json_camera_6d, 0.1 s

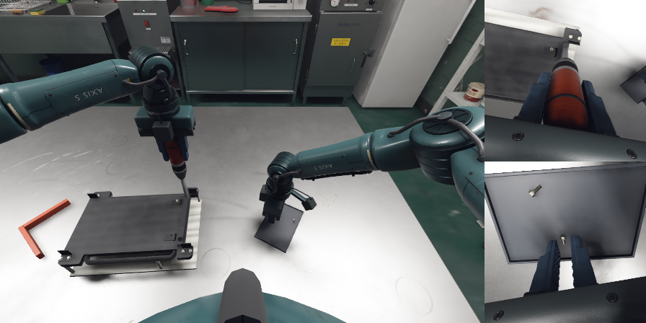R 90 163 691, -3 71 71, -35 65 -67, 14. L -158 -16 553, 0 71 70, 100 -2 2, 34. Base. Head 0 44. Camera 1372, 0 -72 -69
{"right": {"position": [0.090, 0.163, 0.691], "rotation": [0.937, 0.267, -0.224, -0.347, 0.654, -0.672], "gripper": 0.014}, "left": {"position": [-0.158, -0.016, 0.553], "rotation": [-0.026, -0.699, 0.715, 1.000, -0.017, 0.020], "gripper": 0.034}, "base": [0.000, 0.000, 0.000], "head": [0.001, 0.767]}

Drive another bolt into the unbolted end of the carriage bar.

{"right": {"position": [0.090, 0.163, 0.692], "rotation": [0.937, 0.266, -0.225, -0.347, 0.654, -0.672], "gripper": 0.011}, "left": {"position": [-0.158, -0.017, 0.554], "rotation": [-0.026, -0.694, 0.720, 1.000, -0.017, 0.019], "gripper": 0.024}, "base": [0.000, 0.000, 0.000], "head": [0.001, 0.766]}
